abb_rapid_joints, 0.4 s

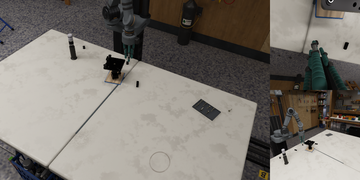R joints -9 -53 18 144 -5 21 -2, 321 231 56, 0 0 -100, 86 -50 0, 34. Torso joints 683. Base. Camera 1535 866 1098, -64 -30 -71, -46 89 4
MoveAbsJ [-9.4,-52.9,18.1,143.7,-5.4,20.9,-2.3], vmax, fine, tool0;
g_MoveTo 33.9;
Set_torso [682.7];
Set_base [0.0,0.0,0.0];

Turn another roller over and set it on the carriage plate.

MoveAbsJ [-9.4,-53.3,20.6,144.1,-4.9,17.8,-0.7], vmax, fine, tool0;
Set_base [0.0,0.2,0.0];
